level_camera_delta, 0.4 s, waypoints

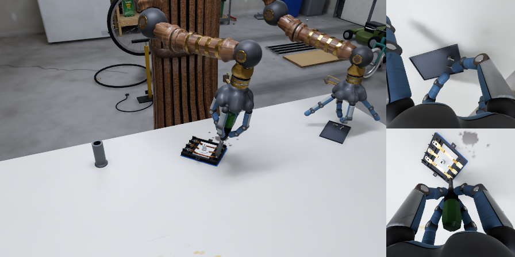R 118 594 881, -16 99 4, 83 16 -53, 26, tips 0 -22 177, 24 0 178, 1 23 178, -21 0 179. L 648 699 1127, 0 100 0, 11 0 99, 14, tips 0 17 163, 146 0 158, 0 -17 163, -146 0 157. Base. Camera 745, 0 56 83, 100 -1 0

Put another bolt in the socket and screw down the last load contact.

R482499509493500485485t499526483i464500477m499462473r536499475 L500500500500500500501t500500500i500500500m500500500r500500500 B500500500
